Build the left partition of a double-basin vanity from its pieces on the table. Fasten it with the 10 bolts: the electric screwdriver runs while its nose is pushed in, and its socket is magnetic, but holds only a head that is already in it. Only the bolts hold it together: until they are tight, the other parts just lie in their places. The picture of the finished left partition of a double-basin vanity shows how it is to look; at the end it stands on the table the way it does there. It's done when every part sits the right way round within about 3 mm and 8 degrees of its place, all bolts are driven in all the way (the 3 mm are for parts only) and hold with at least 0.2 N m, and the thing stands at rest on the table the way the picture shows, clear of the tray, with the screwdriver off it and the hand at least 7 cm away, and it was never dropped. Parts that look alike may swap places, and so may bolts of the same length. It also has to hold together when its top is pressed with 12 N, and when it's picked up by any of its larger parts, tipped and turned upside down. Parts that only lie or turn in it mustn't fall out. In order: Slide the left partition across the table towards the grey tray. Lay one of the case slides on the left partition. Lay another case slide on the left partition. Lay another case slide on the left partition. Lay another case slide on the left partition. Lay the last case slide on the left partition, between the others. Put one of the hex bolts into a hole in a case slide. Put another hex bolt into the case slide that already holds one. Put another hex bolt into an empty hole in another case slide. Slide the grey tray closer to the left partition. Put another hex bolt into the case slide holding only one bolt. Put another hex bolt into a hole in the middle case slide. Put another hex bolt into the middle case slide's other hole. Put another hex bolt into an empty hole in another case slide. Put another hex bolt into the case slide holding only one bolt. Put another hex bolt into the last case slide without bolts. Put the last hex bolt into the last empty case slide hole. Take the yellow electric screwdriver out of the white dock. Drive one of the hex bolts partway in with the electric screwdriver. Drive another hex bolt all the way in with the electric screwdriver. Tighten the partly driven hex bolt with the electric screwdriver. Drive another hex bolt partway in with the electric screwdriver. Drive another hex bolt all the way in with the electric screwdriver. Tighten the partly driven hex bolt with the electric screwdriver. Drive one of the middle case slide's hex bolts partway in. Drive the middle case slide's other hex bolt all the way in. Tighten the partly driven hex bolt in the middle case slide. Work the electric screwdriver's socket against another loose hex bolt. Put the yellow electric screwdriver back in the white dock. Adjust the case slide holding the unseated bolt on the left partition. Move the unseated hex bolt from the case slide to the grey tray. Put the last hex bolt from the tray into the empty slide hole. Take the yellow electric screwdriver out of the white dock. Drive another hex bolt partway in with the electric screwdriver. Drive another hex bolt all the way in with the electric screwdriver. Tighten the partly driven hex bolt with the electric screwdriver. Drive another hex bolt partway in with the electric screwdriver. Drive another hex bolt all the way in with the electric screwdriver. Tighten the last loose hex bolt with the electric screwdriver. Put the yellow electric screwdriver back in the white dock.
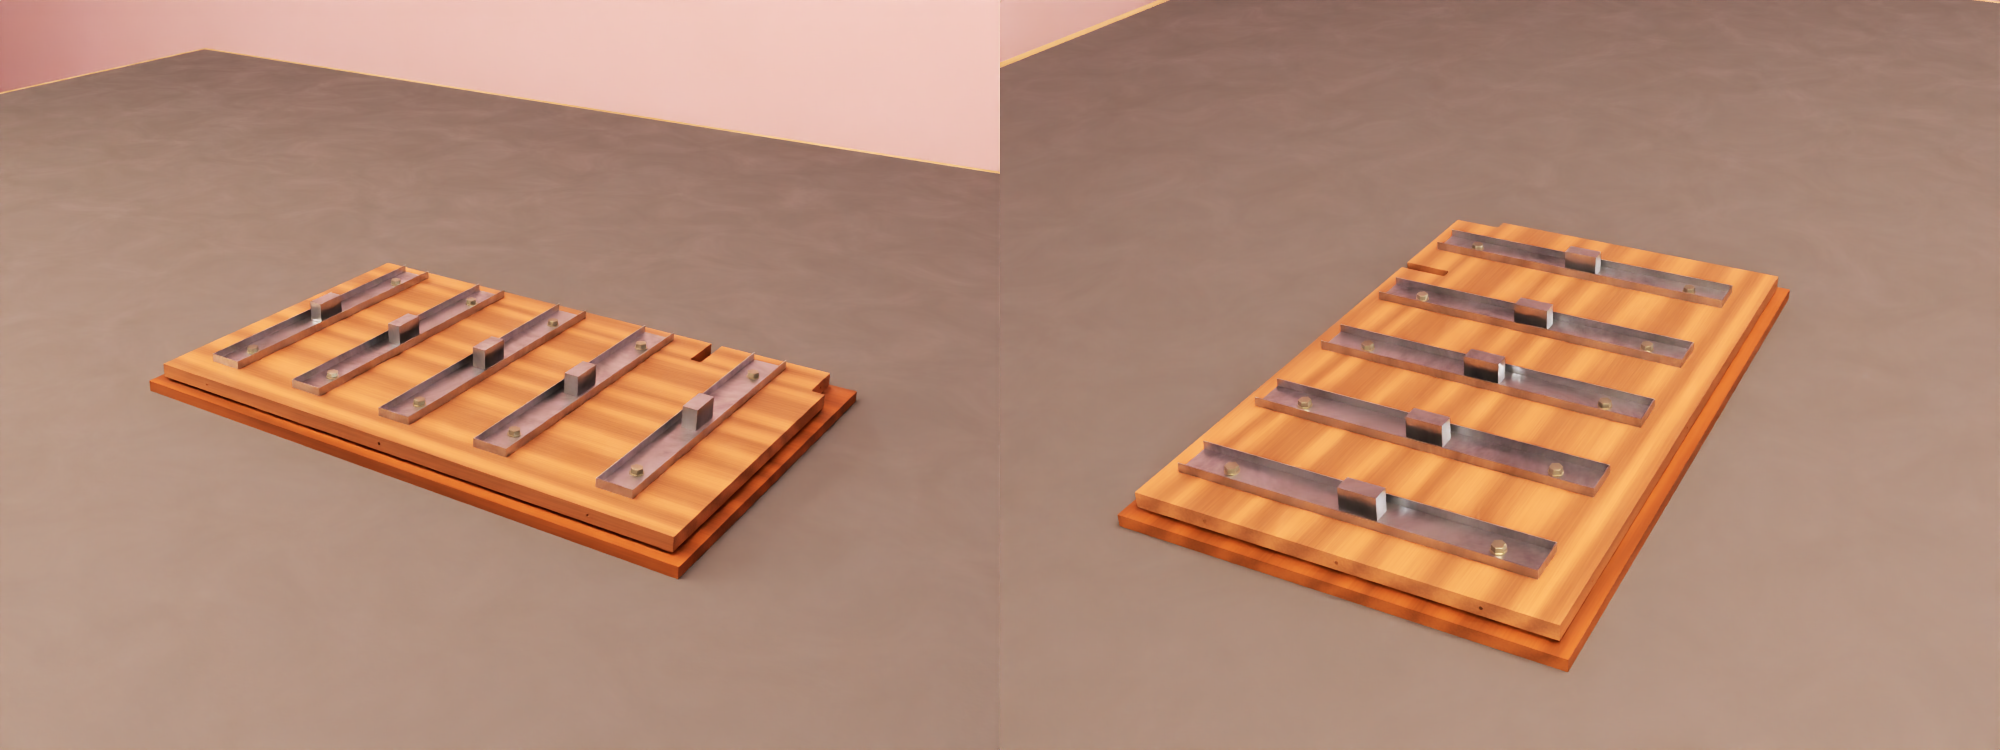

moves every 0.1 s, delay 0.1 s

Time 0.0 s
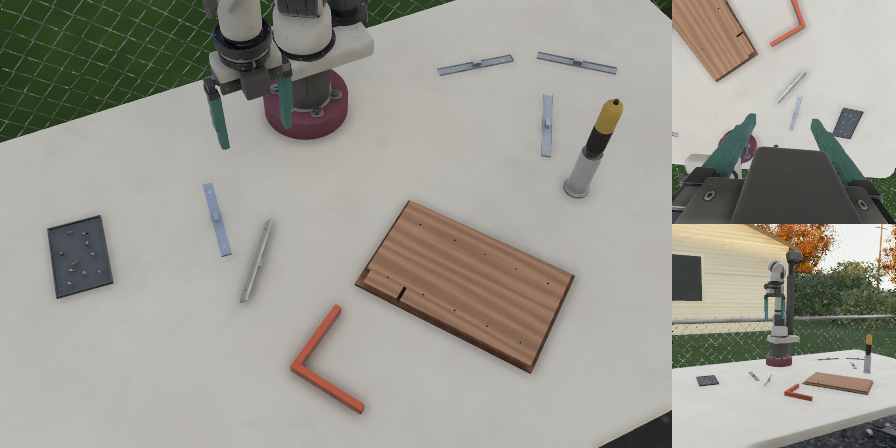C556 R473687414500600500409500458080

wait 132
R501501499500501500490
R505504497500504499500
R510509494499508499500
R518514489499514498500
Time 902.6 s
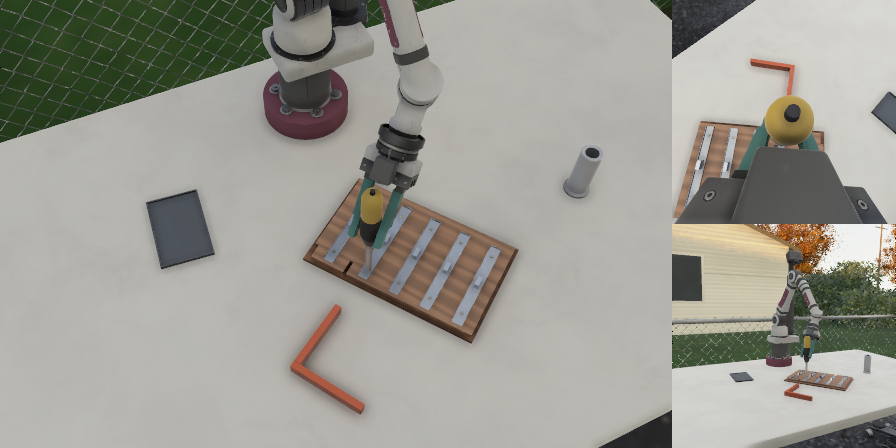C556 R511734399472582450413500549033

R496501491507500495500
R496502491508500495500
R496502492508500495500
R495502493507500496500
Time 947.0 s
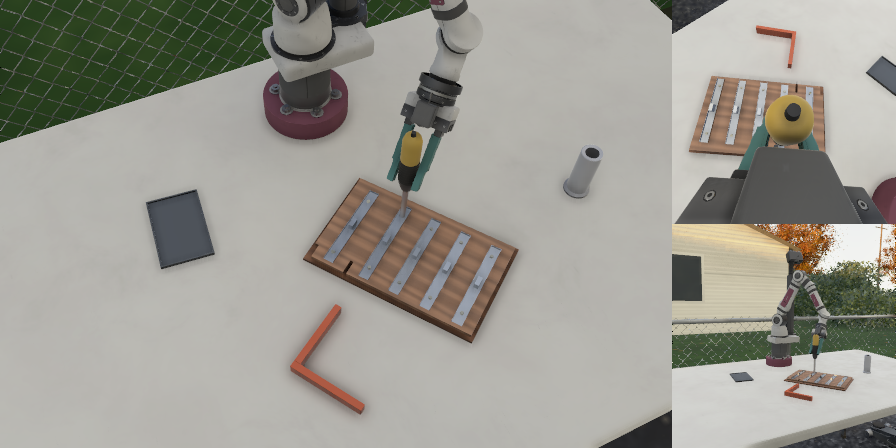C556 R528735429469578446413500549033

hold
hold
hold
hold
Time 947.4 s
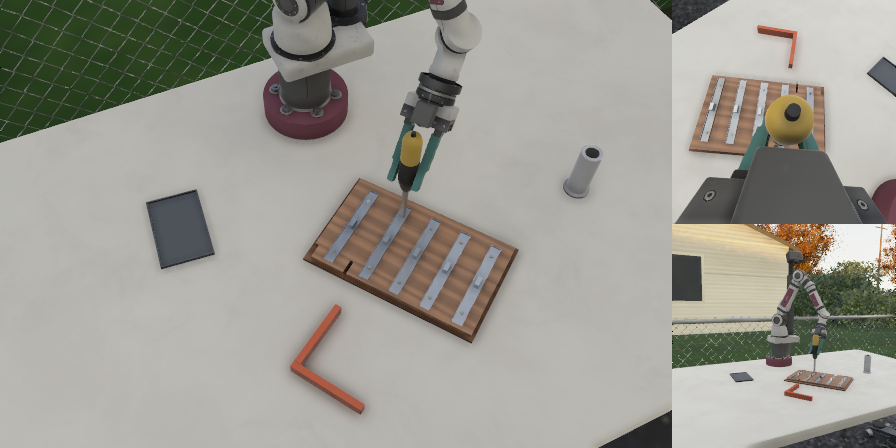C556 R528735429470578446413500549033

hold
hold
hold
hold
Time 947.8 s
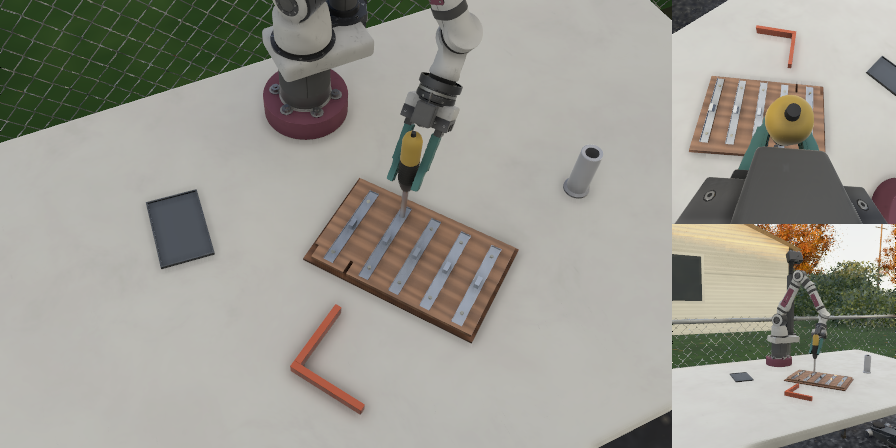C556 R528735429469578446413500549033

hold
hold
hold
hold
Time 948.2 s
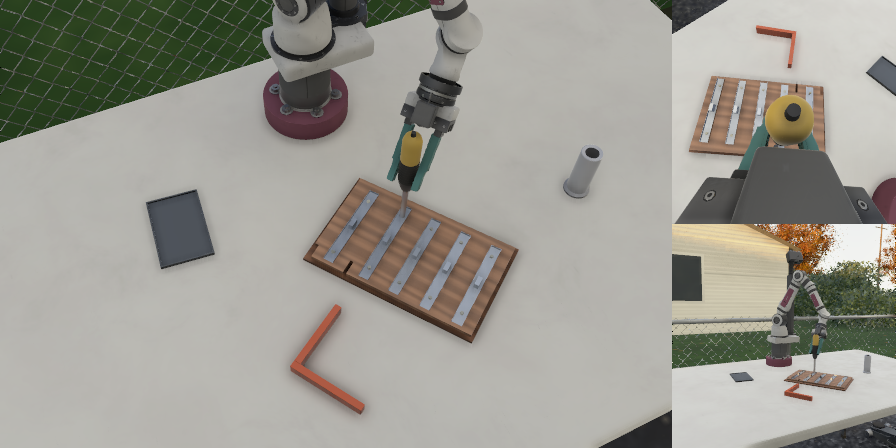C556 R528735429469578446413500549033

hold
hold
hold
hold
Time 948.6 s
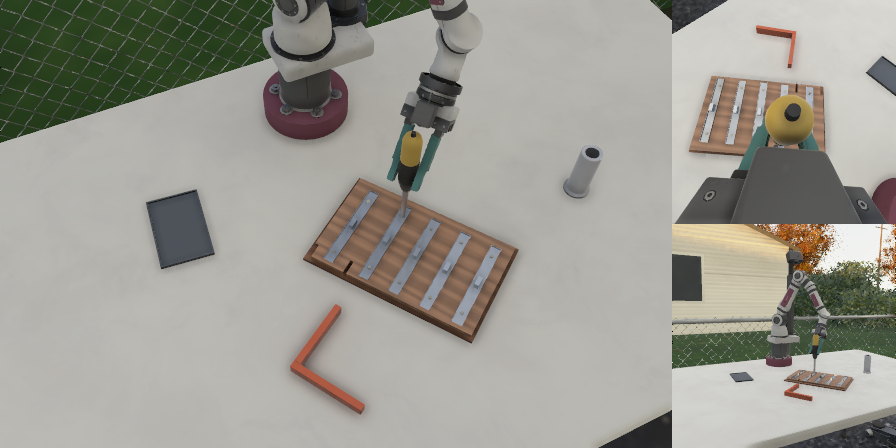C556 R528735429469578446413500549033

hold
hold
hold
hold
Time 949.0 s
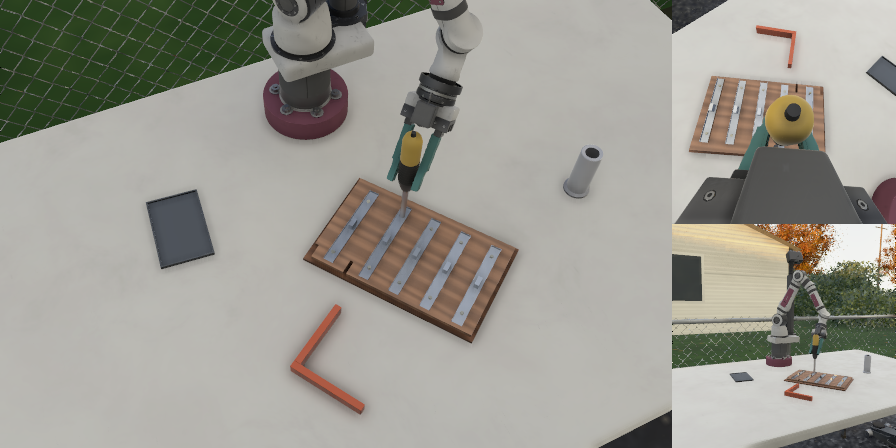C556 R528735429469578446413500549033

hold
R501502500501499500500
R501499500501497500500
R500497500501497499500
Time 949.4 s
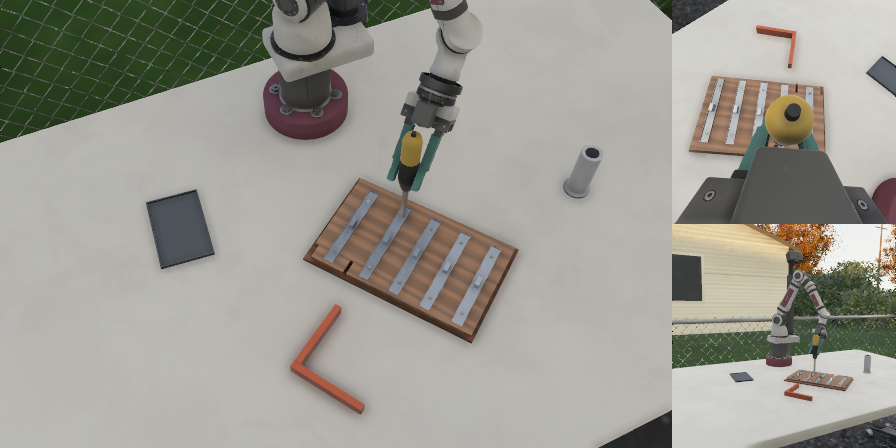C556 R528735429469578446412499548033

R500497500501498499500
R500498500
R500497500
R500497501
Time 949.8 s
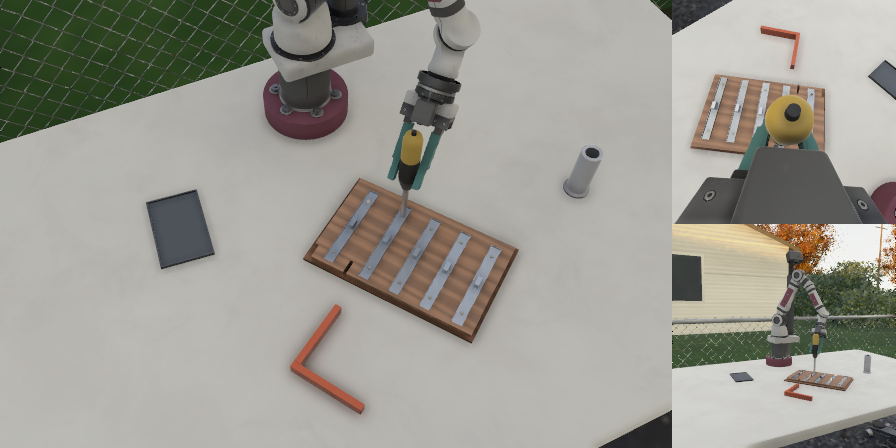C556 R528734429472579445411500546033

R501497501
R500497500
R500496500
R500494500500499500500
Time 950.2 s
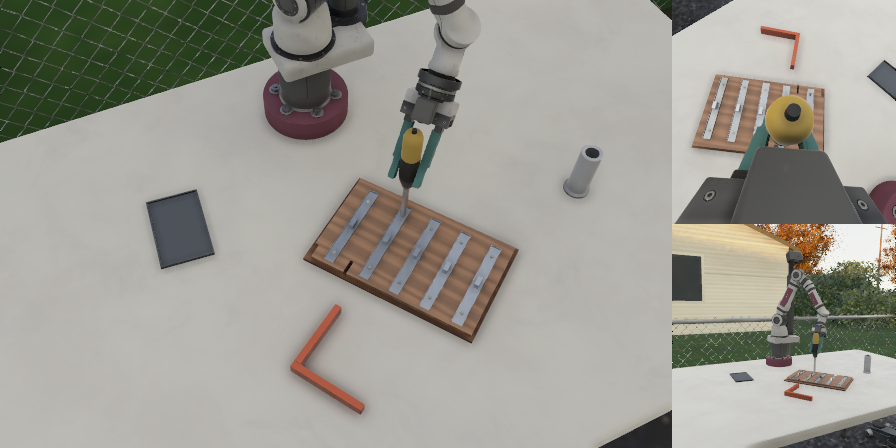C556 R528733429472579446411499546033

R501491500
R499491498
R497492494500501500500
R493493487
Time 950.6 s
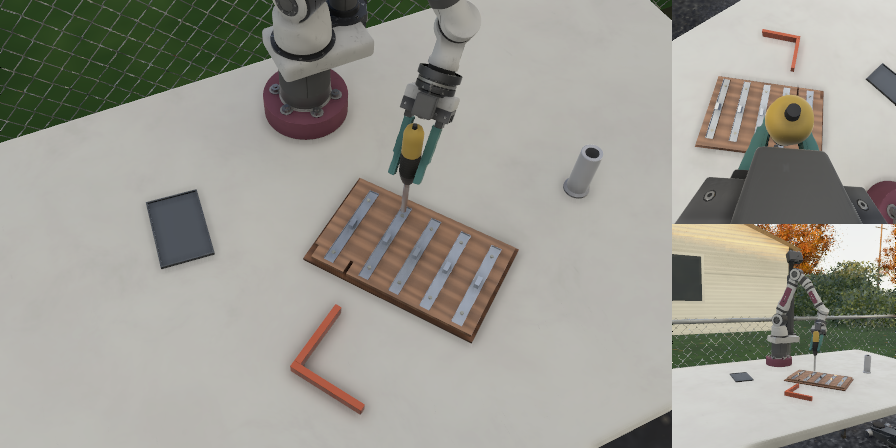C556 R528730429472579446411499545033

R488494478500501500500
R484495470500501500500
R480497464499502500500
R477500462
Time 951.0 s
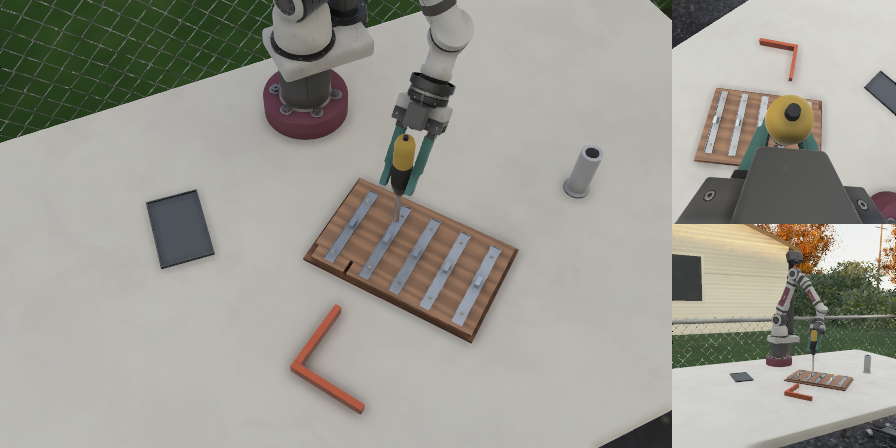C556 R523728418471580447412499547033

R478502464499501500500
R481503470499502501500
R486503479
R492502488
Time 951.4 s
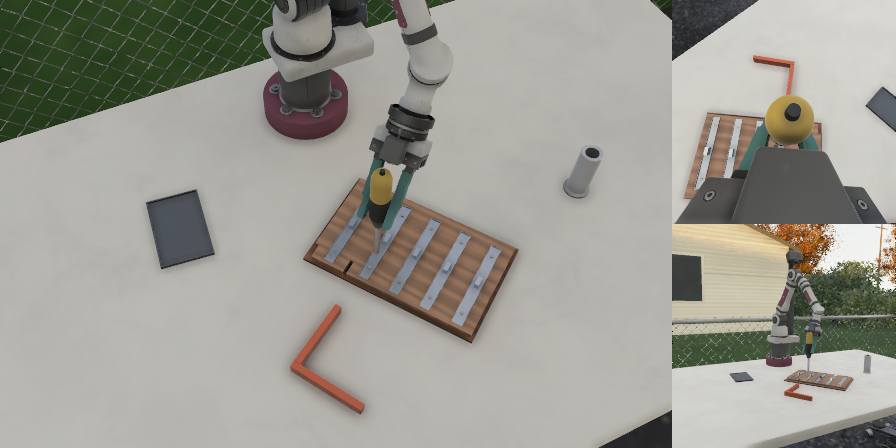C556 R514729403470579447413499549033

R497500495
hold
hold
hold
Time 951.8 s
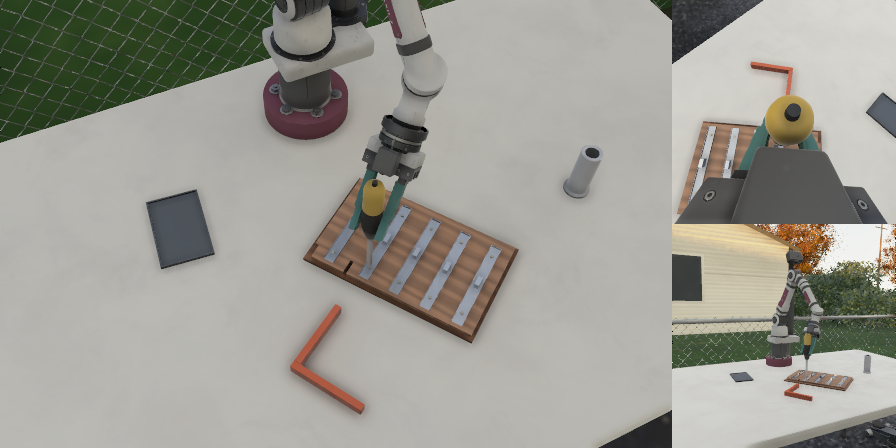C556 R512730401469579447413499549033

hold
hold
hold
hold
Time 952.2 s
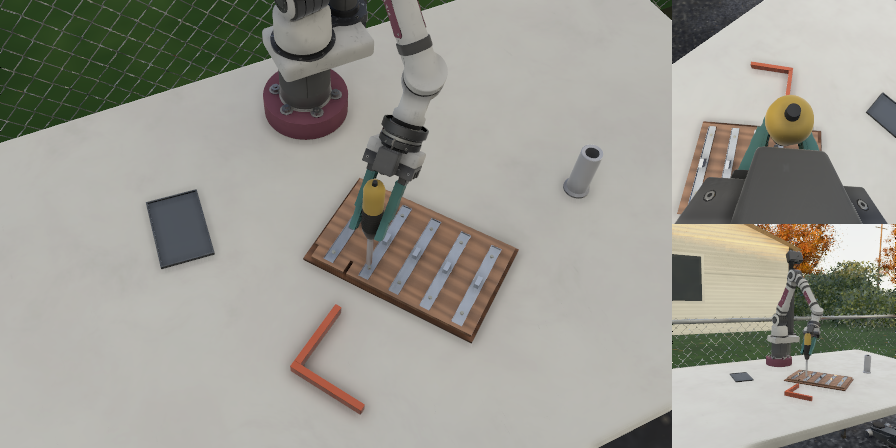C556 R512730401469579447413499549033

hold
hold
hold
hold
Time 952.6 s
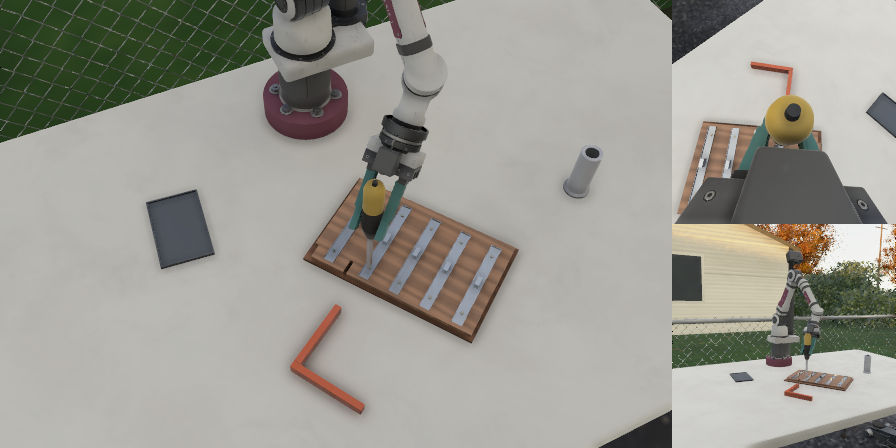C556 R512730401469579447413499549033

hold
hold
hold
hold
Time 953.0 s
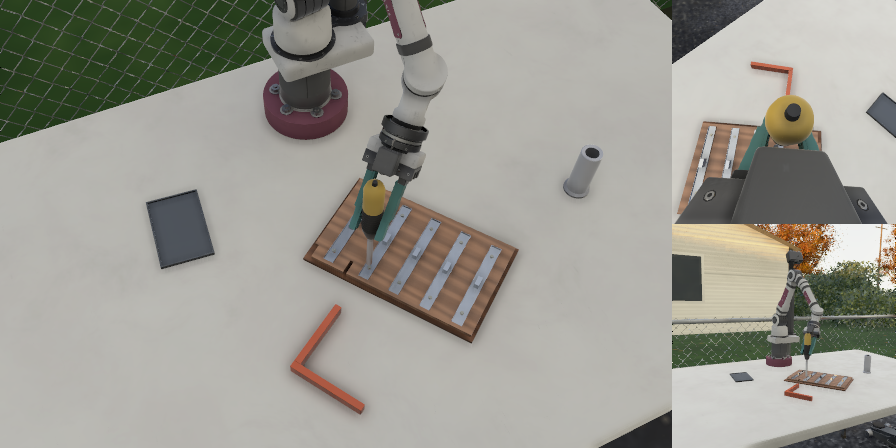C556 R512730401469579447413499549033

hold
hold
hold
hold
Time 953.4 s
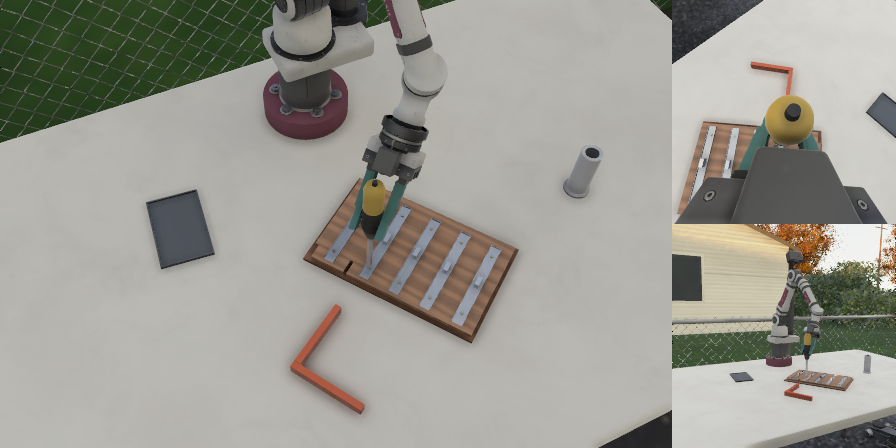C556 R512730401469579447413499549033

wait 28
R500500500
R501503501
R502505502
R501505501
R500505500
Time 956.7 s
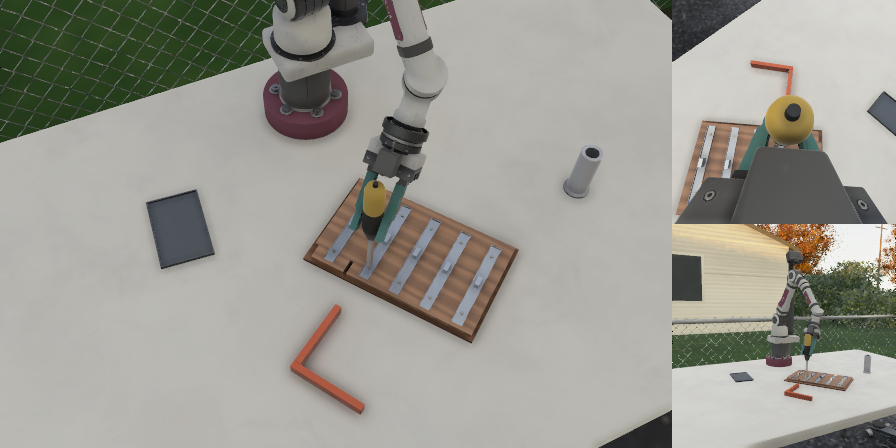C556 R513731401469579447413499549033

R500504500
R500504501
R500503501
R500503500
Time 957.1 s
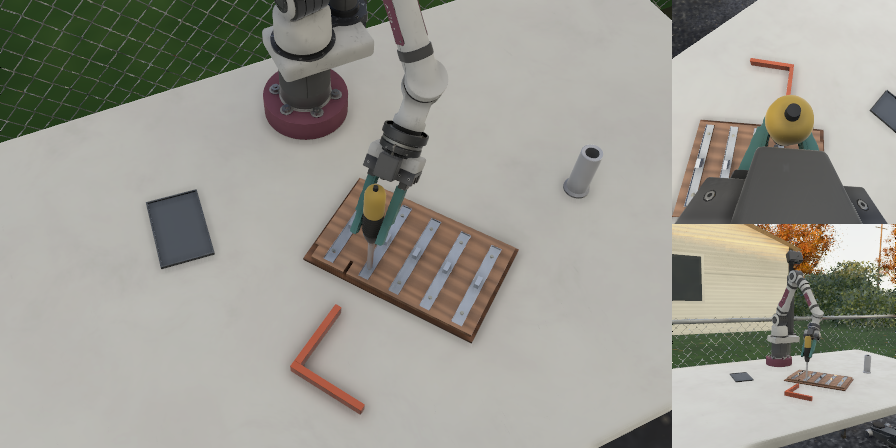C556 R513733401469579447413500549033

R500504500
hold
hold
R500503501
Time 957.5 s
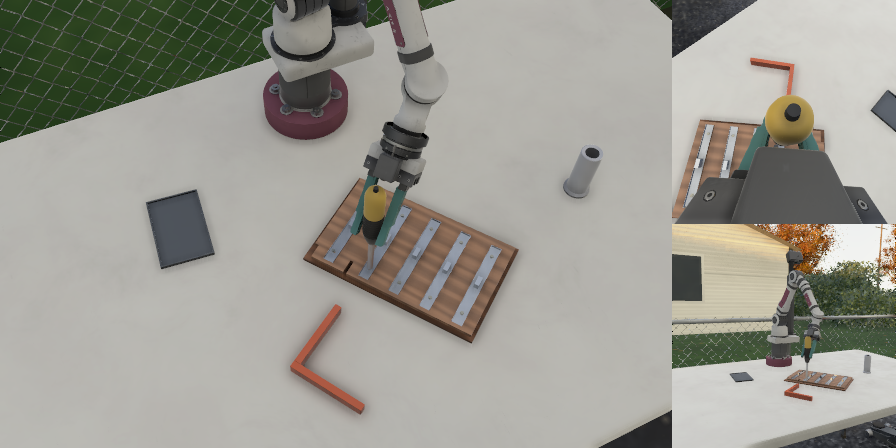C556 R513734401469579447413499549033

hold
hold
R500503500
R500504500
